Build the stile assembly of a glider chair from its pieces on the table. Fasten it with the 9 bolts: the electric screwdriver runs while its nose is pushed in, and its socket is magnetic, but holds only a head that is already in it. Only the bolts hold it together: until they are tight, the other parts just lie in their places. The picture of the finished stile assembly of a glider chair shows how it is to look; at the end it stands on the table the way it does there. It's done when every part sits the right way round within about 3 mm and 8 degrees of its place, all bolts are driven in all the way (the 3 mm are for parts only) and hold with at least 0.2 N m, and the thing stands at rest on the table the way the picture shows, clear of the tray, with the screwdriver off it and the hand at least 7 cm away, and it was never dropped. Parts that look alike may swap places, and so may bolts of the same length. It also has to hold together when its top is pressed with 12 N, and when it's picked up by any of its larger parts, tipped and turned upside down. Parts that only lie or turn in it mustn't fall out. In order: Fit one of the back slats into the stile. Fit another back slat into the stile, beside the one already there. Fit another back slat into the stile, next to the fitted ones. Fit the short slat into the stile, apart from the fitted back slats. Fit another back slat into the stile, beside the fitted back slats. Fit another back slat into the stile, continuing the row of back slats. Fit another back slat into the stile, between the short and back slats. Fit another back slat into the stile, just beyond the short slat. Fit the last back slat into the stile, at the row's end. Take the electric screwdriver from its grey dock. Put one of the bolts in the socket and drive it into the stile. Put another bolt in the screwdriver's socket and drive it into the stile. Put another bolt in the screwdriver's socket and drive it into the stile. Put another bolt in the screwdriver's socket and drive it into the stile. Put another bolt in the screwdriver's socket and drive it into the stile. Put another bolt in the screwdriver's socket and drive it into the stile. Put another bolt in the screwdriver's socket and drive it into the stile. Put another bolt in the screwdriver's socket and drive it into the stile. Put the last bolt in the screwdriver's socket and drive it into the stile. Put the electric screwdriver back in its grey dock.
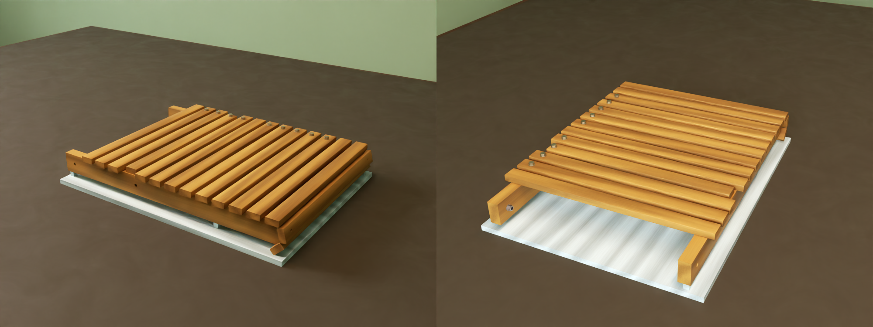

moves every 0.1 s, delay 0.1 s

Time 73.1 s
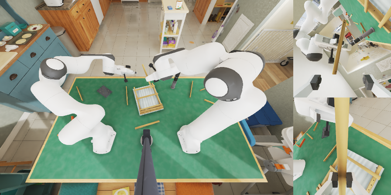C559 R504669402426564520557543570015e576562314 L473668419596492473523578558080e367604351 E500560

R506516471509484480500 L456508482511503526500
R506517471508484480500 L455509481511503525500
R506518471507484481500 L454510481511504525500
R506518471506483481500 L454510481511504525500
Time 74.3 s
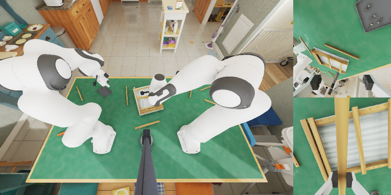C559 R512694363489599503491496600015e574561307 L410682394547587483469534589080e404561313 E500560

R504523482498487490500 L451513481506505516500
R503523487498491494500 L452513481505504515500e514499496
R501521493498495497500 L452515481505504515500
R501519497 L453516481504505514500
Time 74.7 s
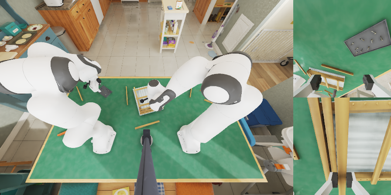C559 R513704356502600500474501597015e569563312 L389687386525596489469519593080e412560310 E500560

R500515499 L453517481504505512500
R500510500 L453516480504505512500
R500505500 L454517480503504511500
L455517481503504510500
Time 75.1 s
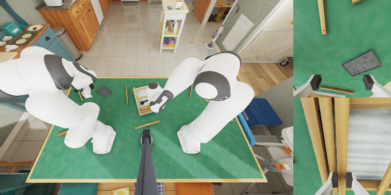C559 R514710356502600499473501596015e565566317 L369694377508599493473508596080e407560310 E500560

L454518482502504508500
L454518482502504507500
L454519482502504506500e451512490
L455518482502504506500
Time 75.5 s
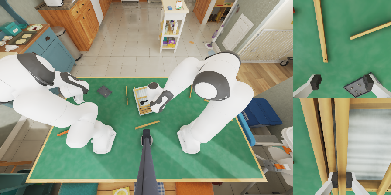C559 R514710356502600499473501596015e565566317 L352700371498600496477504597080e390562308 E500560

L458518483501503504500
L463516485501503503500
L472512488501502502500
L482507492501502502500
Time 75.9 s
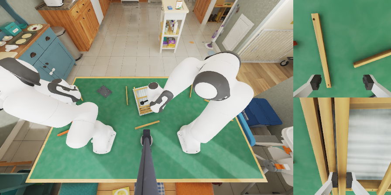C559 R514710356502600499473501596015e565566317 L332709363491600498483500599080e373568305 E500560

L491504496
L496502499500500501500
hold
hold
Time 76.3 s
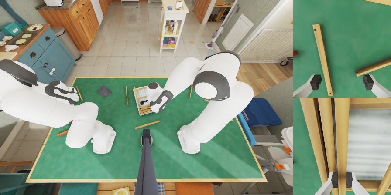C559 R514710356502600499473501596015e565566317 L329710361490599499484500599080e370570305 E500560

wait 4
R499501500501500499500
R499502500
R499503500
R499503501500499500500
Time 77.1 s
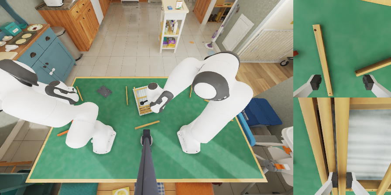C559 R513710356503600500473501596015e564567317 L329710361490599499484500599080e370570305 E500560

R499502500
R499502500
R500502500501500500500
R500501500
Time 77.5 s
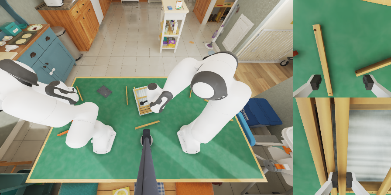C559 R513711356503600500472501596015e563567318 L329710361490599499484500599080e370570305 E500560

hold
hold
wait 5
R500500500500500500515
R500500500500500500509
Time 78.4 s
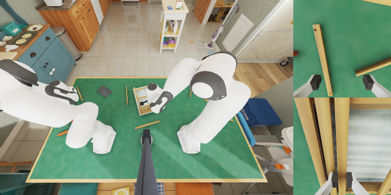C559 R513711356503600501472500596015e563567318 L329710361490599499484500599080e370570305 E500560

hold
hold
hold
hold
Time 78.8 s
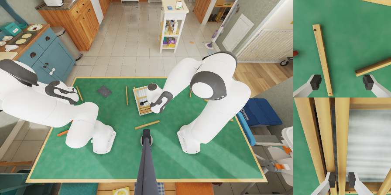C559 R513711356503600501472500596024e563567318 L329710361490599499484500599080e370570305 E500560

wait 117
R500499500 L501500498500500499460
R500496500 L502502494500499499460
R500492500 L502505488501498498460
R500486500 L504510480501496495472
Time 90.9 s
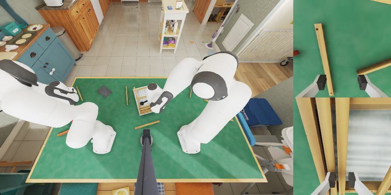C559 R513711356503600501472500596024e563567318 L329710360491600499483500599060e370570304 E500560

R500483500 L505513475501495494500
R500481500 L505514477501496495500
R500483500 L503515482500497496500
R499487500 L502516489
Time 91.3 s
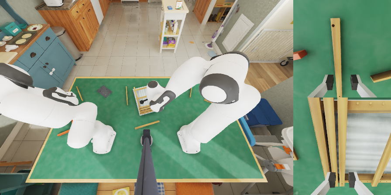C559 R513703356503600501472500596024e568564313 L331716350498600500477500597032e367571301 E500560

R500493500 L501514496500499499500
R500497500 L501512499
R500499500 L500508500
L499504500e495504499
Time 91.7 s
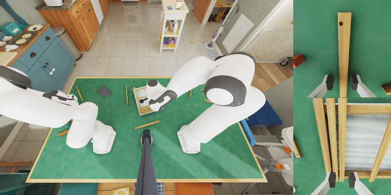C559 R513700356503600501472500596024e570562310 L331721348500600500476500597032e361575301 E500560

L499502500
L500501500
hold
hold
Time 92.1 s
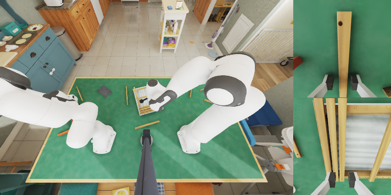C559 R513700356503600501472500596024e571562310 L331723348500600500476500597032e360576301 E500560

hold
hold
hold
hold
L500500500500500500468
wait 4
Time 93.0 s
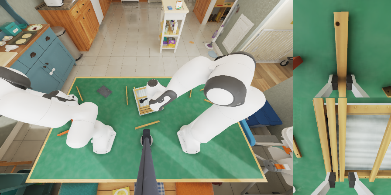C559 R513700356503600501472500596024e571562310 L331723348500600500476500597015e360576301 E500560

hold
L500499500
L500496500
L500491500
L501484501
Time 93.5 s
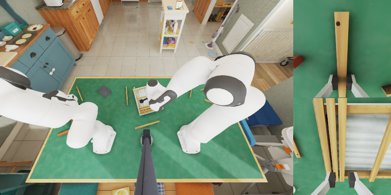C559 R513700356503600501472500596024e571562310 L331721348500600500476500597014e361576301 E500560

L503478502500498499500
L511475504499496496500
L520473507497493492500
L531474511495489489500
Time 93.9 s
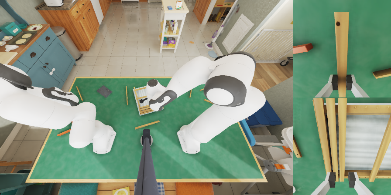C559 R513700356503600501472500596024e571562310 L335712350504600499472502596014e369570298 E500560

L539476514494486486500
L545478516493485484500
L548478518492485483500
L549478519490484483500
